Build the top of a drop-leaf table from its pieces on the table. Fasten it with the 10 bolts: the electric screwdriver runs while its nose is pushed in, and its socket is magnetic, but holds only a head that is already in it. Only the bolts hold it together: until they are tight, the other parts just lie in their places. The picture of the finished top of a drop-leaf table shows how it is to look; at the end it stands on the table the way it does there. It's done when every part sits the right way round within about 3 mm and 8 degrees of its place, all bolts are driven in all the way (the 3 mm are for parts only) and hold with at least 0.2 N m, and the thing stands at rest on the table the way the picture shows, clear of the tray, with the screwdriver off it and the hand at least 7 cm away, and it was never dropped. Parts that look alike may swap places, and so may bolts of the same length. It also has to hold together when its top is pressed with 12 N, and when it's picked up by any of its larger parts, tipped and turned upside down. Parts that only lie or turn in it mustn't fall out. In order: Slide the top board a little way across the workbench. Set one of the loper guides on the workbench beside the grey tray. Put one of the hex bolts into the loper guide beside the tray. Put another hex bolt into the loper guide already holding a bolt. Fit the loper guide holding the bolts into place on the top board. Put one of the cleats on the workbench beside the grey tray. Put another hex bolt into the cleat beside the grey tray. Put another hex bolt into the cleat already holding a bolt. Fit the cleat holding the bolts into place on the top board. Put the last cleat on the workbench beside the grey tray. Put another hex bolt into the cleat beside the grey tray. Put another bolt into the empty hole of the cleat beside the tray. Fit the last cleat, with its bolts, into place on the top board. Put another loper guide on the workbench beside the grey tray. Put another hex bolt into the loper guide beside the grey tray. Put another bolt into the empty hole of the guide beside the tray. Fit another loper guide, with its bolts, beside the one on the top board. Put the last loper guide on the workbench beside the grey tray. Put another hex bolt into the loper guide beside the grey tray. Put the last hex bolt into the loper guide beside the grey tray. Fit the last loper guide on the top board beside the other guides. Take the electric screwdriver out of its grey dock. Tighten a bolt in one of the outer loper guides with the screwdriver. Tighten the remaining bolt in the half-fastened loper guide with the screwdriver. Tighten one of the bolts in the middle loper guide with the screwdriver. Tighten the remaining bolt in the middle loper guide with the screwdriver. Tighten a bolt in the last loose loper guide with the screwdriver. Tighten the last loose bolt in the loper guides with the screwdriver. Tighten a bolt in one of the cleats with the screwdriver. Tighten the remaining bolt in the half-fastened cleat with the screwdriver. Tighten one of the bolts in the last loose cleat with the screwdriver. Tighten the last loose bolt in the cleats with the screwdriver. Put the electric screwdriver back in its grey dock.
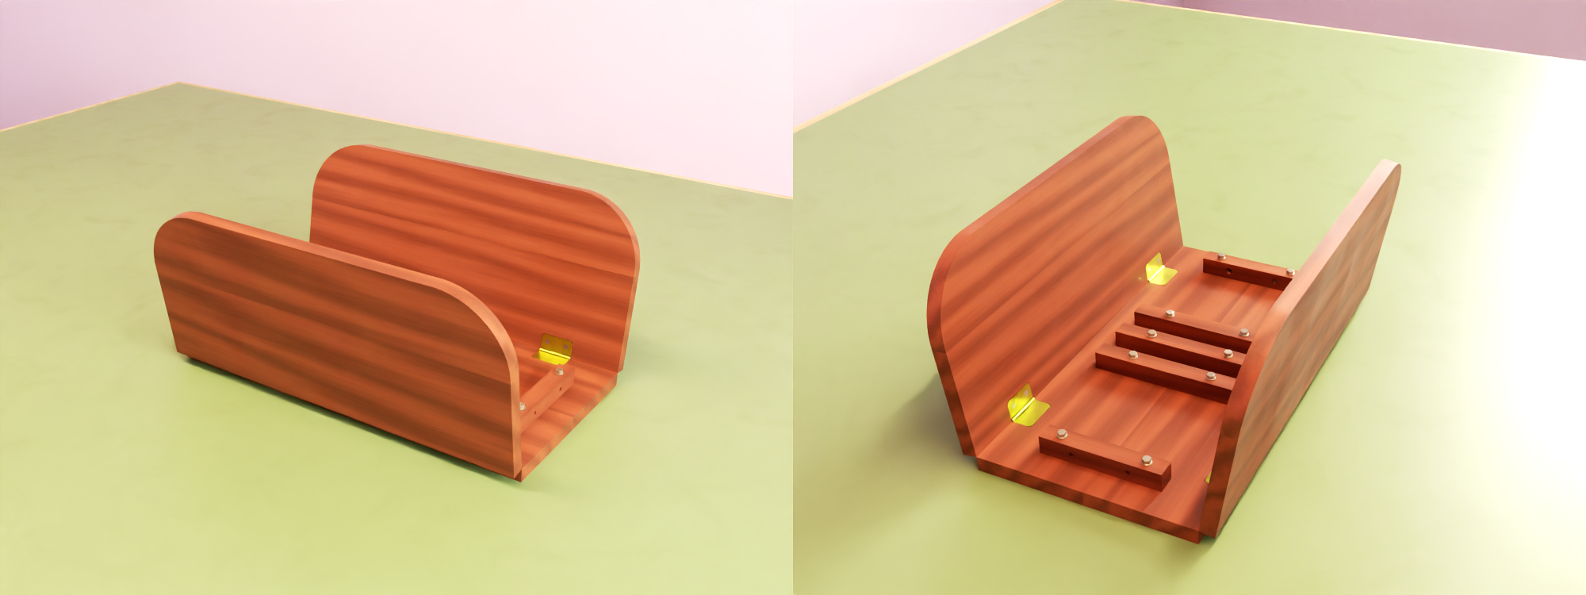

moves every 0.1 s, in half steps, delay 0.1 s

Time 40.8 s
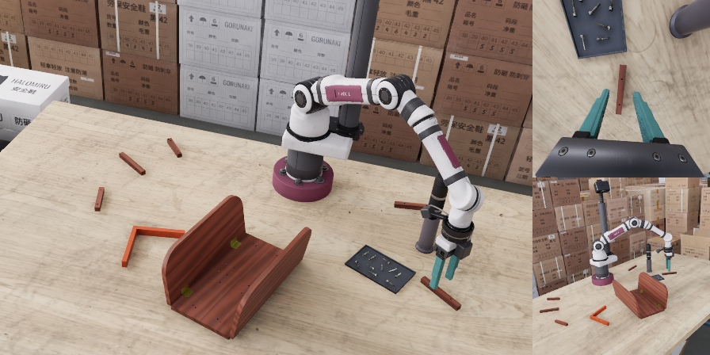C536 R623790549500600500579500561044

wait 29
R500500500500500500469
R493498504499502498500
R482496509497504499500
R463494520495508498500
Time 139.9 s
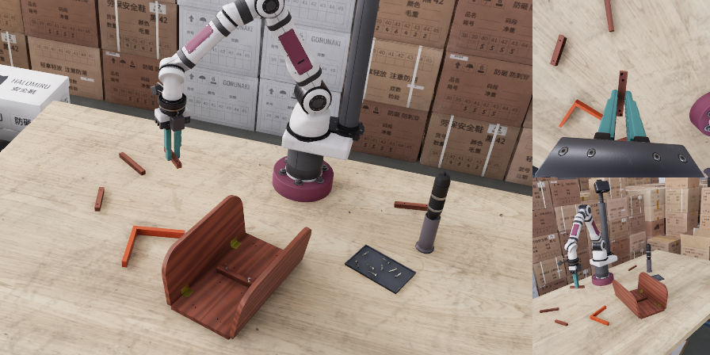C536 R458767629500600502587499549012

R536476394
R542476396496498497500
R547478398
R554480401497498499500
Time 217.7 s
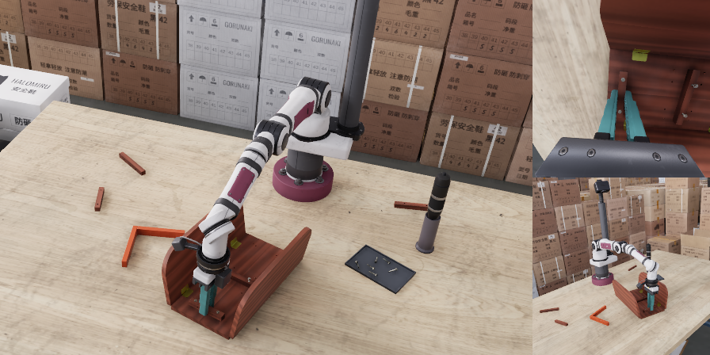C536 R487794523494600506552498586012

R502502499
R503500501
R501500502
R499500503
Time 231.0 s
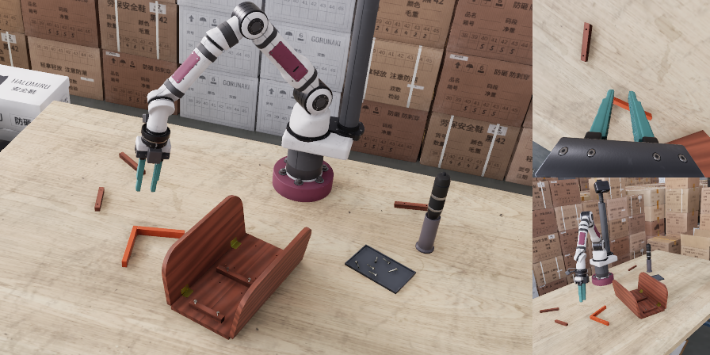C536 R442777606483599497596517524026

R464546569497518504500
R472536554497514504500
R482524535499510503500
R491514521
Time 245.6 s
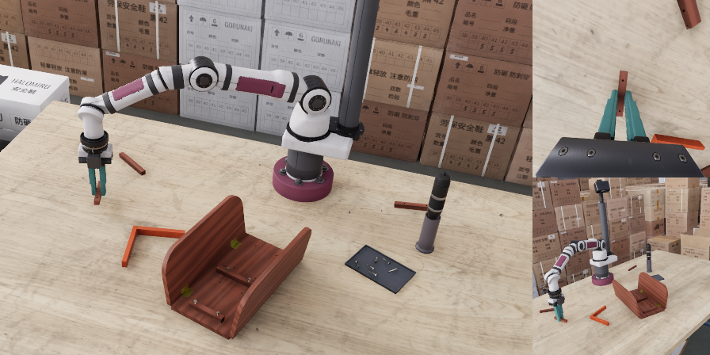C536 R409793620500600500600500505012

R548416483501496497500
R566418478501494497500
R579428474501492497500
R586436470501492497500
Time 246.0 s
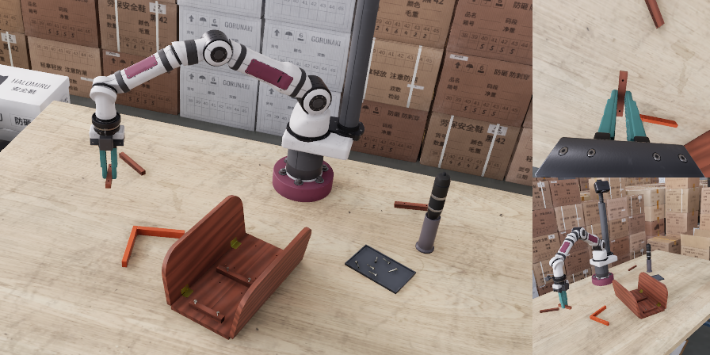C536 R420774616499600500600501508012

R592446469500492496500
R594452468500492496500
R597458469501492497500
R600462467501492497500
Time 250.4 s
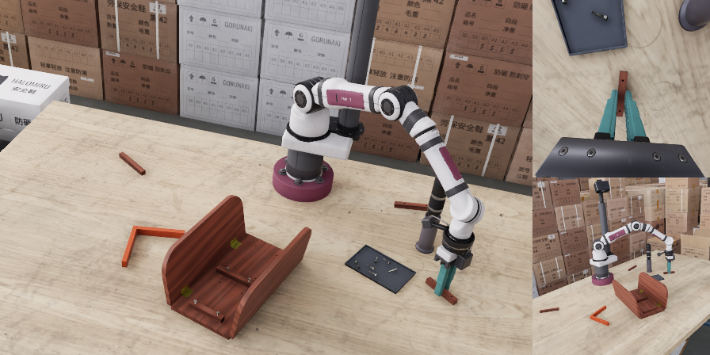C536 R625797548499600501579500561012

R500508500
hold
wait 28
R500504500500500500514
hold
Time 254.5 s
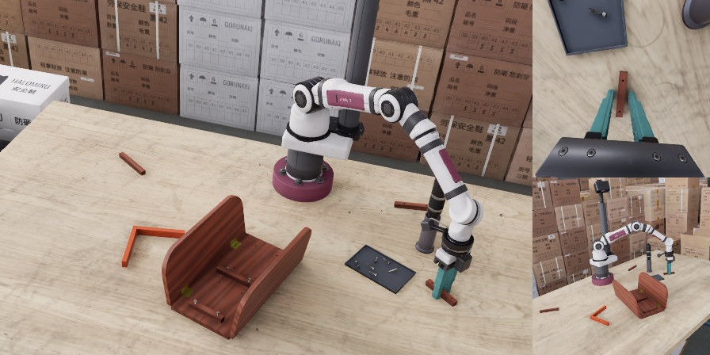C536 R625798548500600500579500561026

R500480500
R496474502500502500500
R481472508500504500500
R463476515497508499500
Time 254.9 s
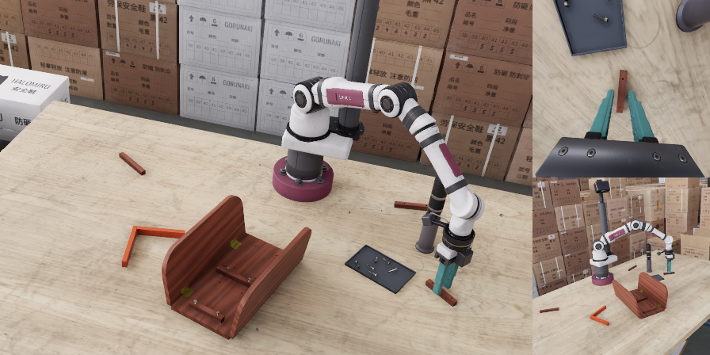C536 R624794549500600500580500560026

R442482527495514498500
R425486533495518498500
R414490539495518498500
R411494541496520500487
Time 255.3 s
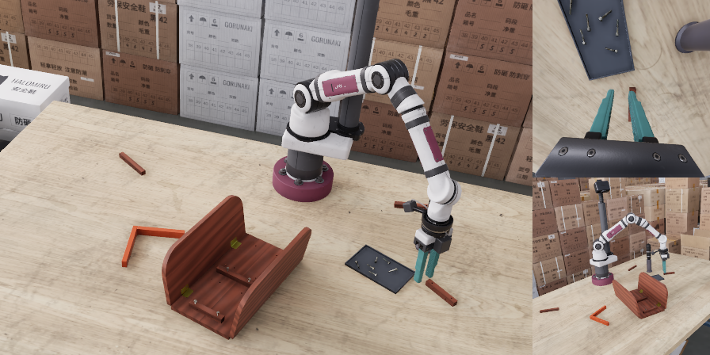C536 R612790554502600496585501552026

R409498542496520500500
R408498540496520497500
R410498539496520497500
R413500537495520498500
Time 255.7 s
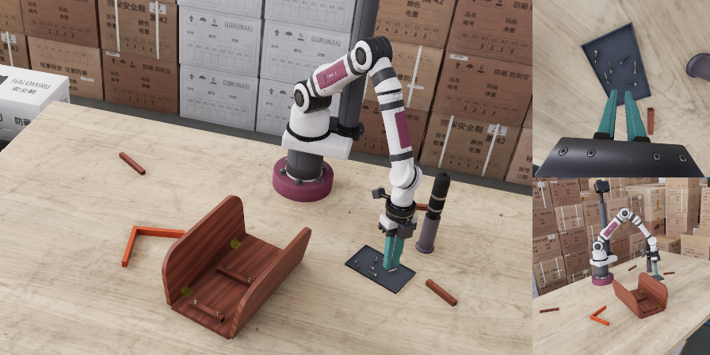C536 R593790562504600492592500540013

R427502533496518500500
R442502527497514499500
R460502519500510500500
R476500511
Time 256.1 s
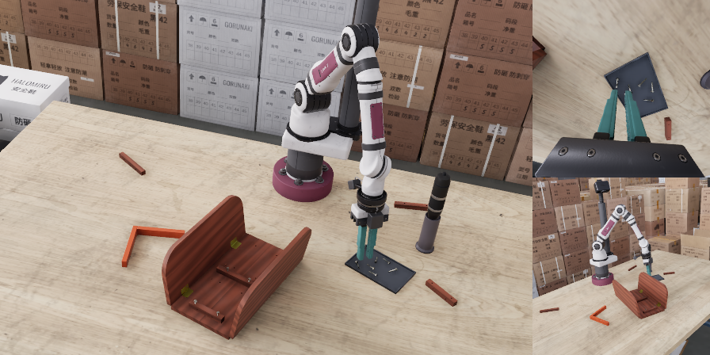C536 R579790568504599488596499529013

R488500504501502502500
hold
hold
hold
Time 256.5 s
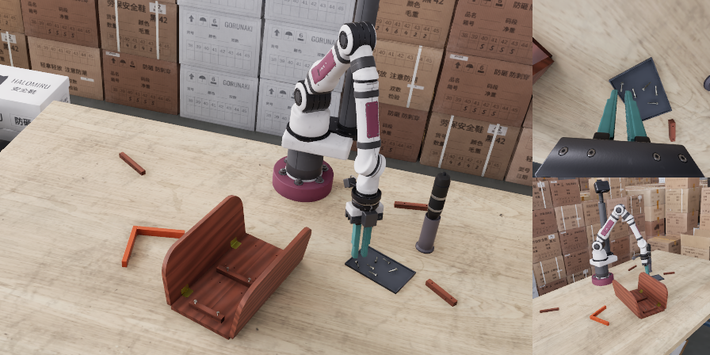C536 R577790569504599488596500527013

hold
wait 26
R501502502
R501510502497502499500
R500518504
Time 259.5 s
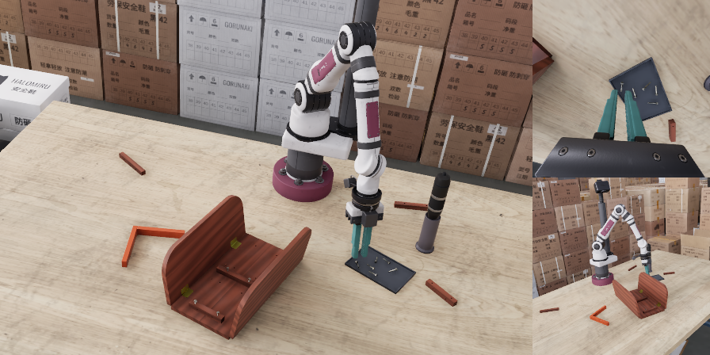C536 R577790569504599488596500527013

R500522504497502499500
R499522503497502499500
R498516501
R500512500
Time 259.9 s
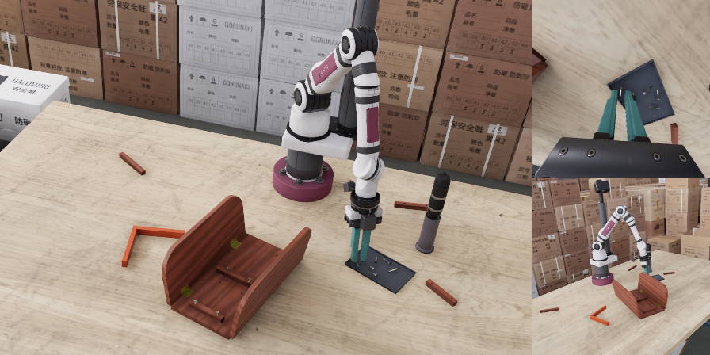C536 R577794569504599486597500526013

R500510500
R500508500498502501500
R502504499498510501500
R504502500500518500500
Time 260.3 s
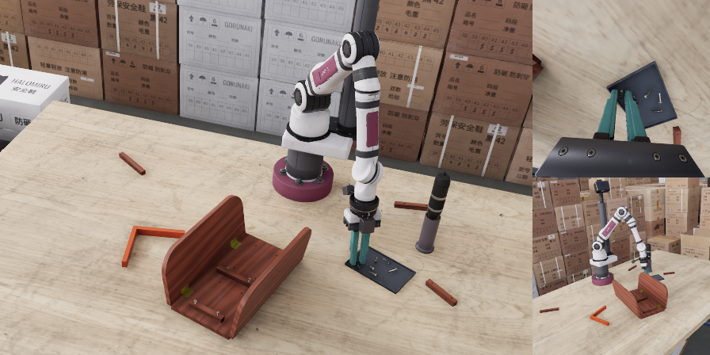C536 R577796569504599485597500525013

R505500502500524500500
R505500502500524500500
R504500500
R502502499
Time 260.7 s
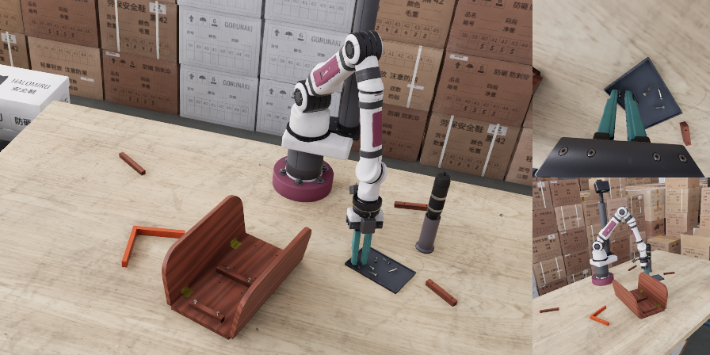C536 R578797569501599485599500510013

R500504500
R500506500
R500506500500502500500
R500506500
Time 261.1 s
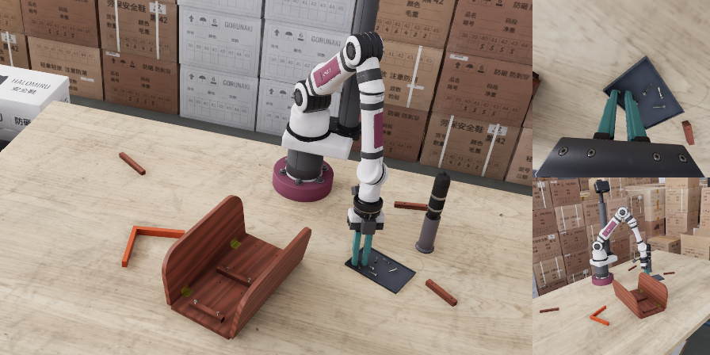C536 R578797569501599485600500509013

hold
R500504500500500500487
hold
hold
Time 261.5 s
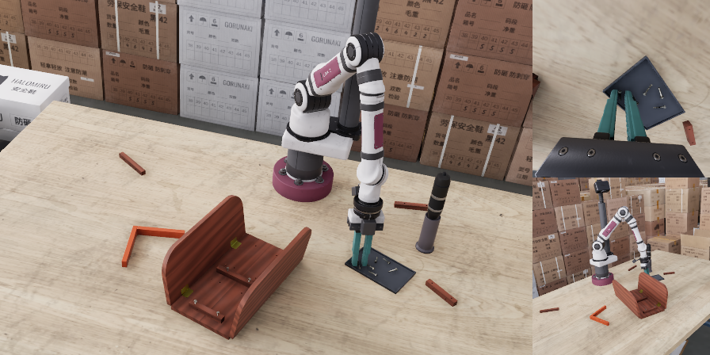C536 R578798569501599485600500508013

hold
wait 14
R498500501
R498496501
R501488497501502497500
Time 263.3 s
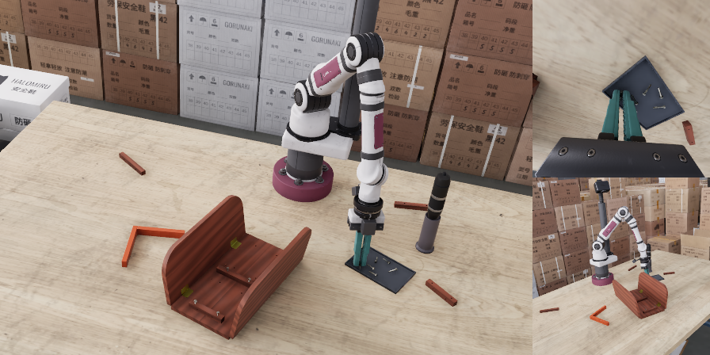C536 R578798569501599485600500508006

R507480496505504493500
R515478494511510487500
R528478492516518480500
R536478487524524469500
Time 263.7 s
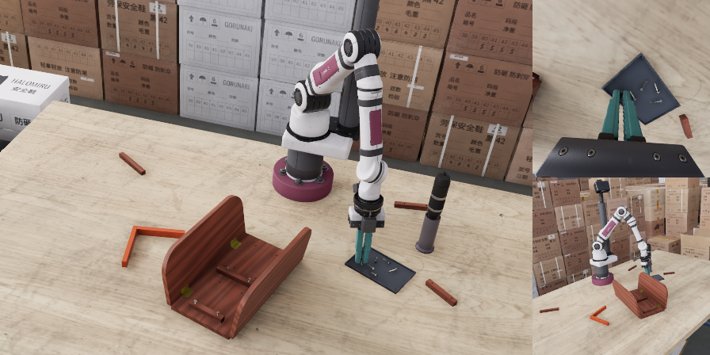C536 R579794569505599488600496504006

R546478484532530462500
R553478481536532460500
R553480481540532460500
R551484482544532463500
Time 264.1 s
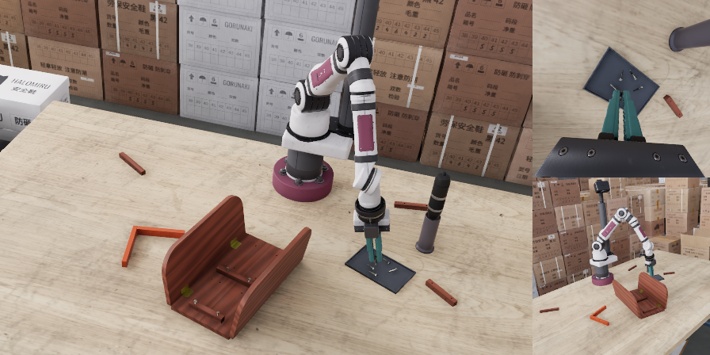C536 R587790566524597504596477484006

R551486482545532465500
R551486482547532468500
R551488482551530468500
R551492482552526470500
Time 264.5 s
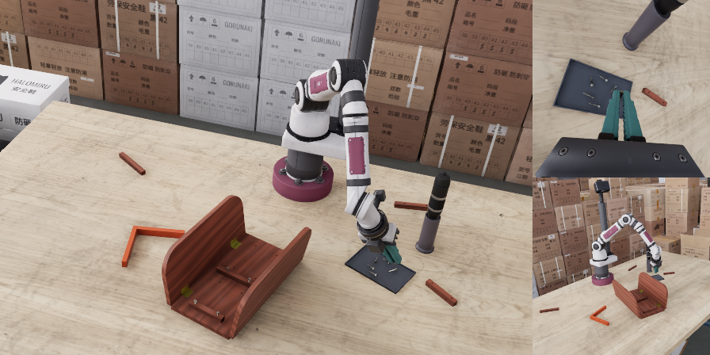C536 R599786562552581526580464451006

R551494482555524471500
R550496482557522474500
R550496482557520476500
R551502484557516479500
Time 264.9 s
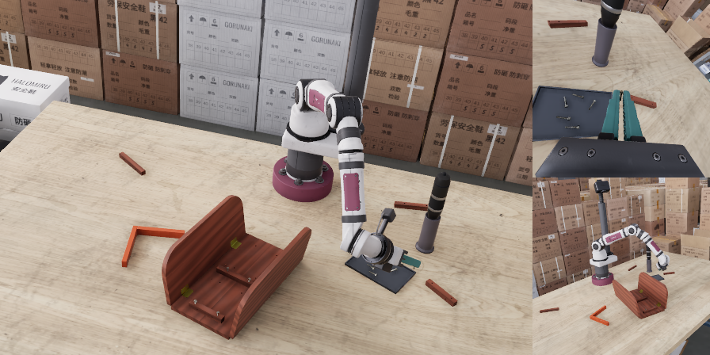C536 R610784558572555542563474427006

R546508484553514481500
R533514489540510485500
R520520494523506492500
R508520498510504497500
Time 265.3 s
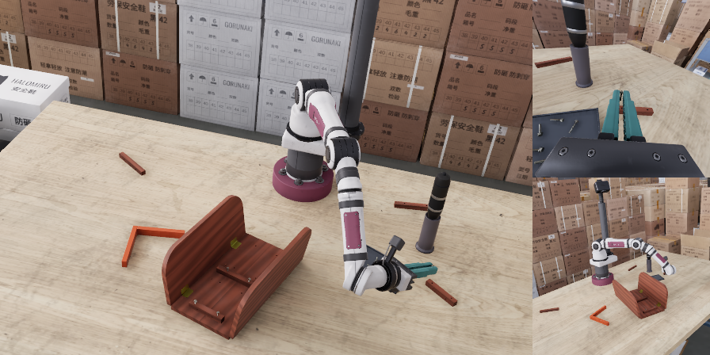C536 R619785555581528551554495416006

R503516501504502500500
R498510501
hold
hold
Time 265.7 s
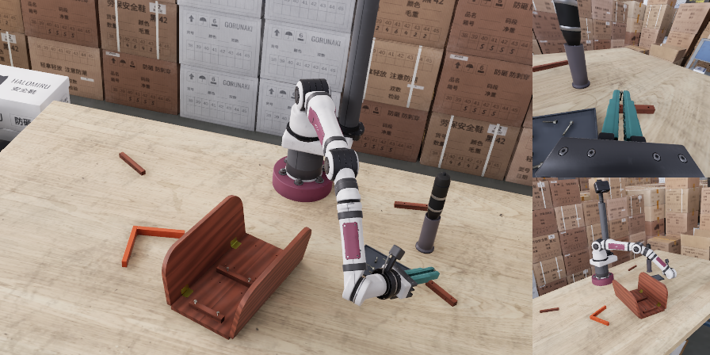C536 R620788555583524551553498415006

hold
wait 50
R502502499
R501506497
R501510497
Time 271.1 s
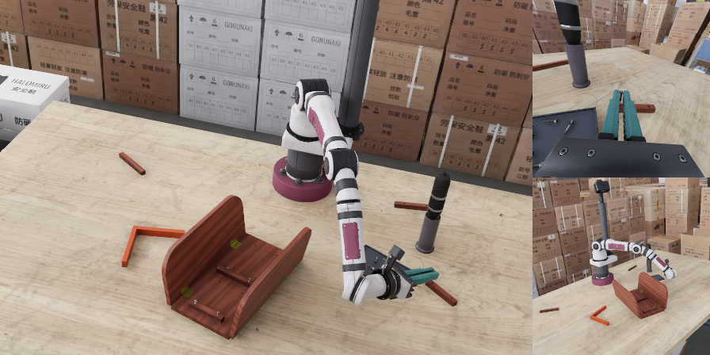C536 R620788555582525551553498415006

R501512497497500499500
R502512499
R502510499
R500508500
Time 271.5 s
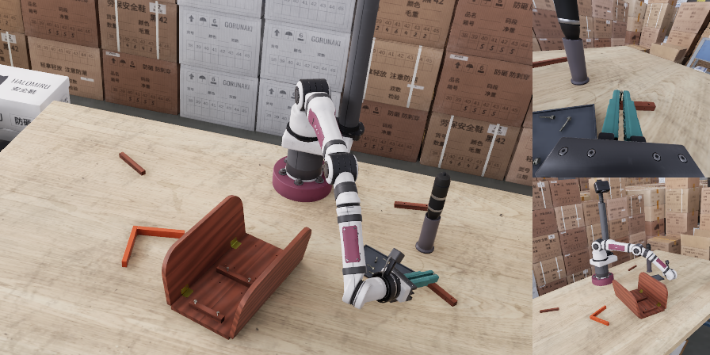C536 R620790554582525551553497415006

R497506499
hold
R499502498
R502500499
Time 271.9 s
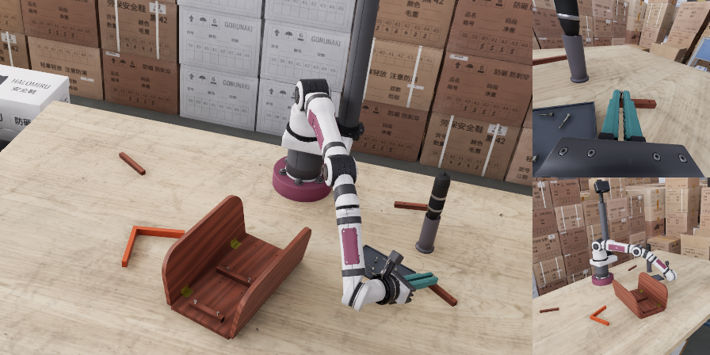C536 R620792554582525551553497415006

hold
R503500501
hold
R501502502
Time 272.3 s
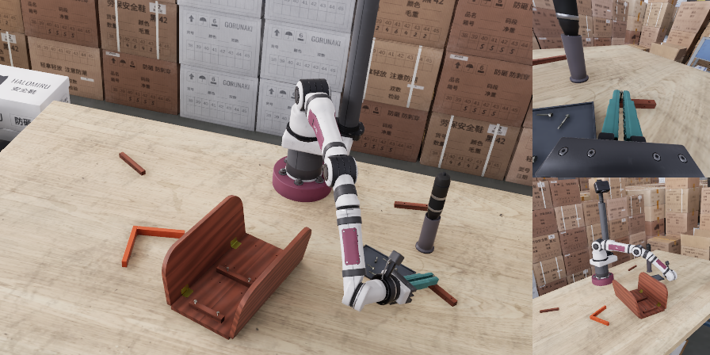C536 R620792554582525551553497415006

hold
R498500501
hold
R497502499
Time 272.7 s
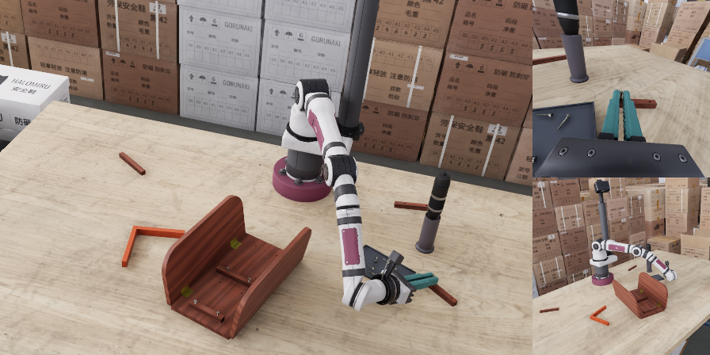C536 R620792554582525551553497415006

hold
R499502498
R500504500
R502504499
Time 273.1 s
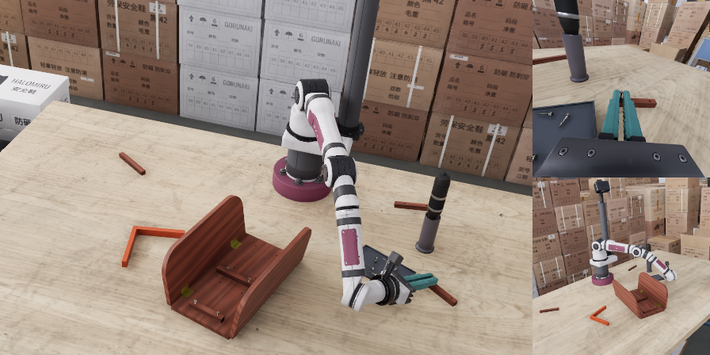C536 R620792554582525551553497415006

R503506501
R500506500
hold
hold
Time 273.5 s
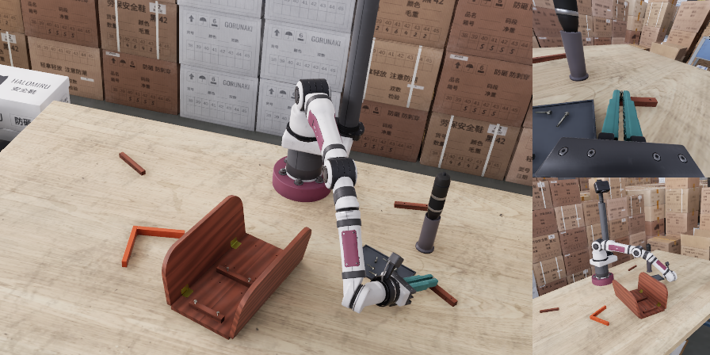C536 R620793554582525551553497415006

hold
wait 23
R500500500500500500514
R500500500500500500507
hold
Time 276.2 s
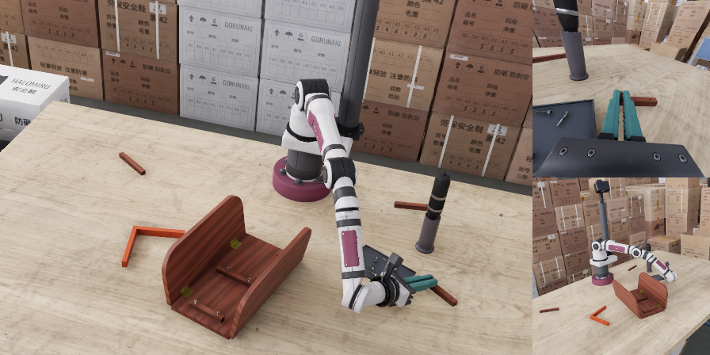C536 R620793554582525551553497415012

hold
hold
R500496500
R500492500
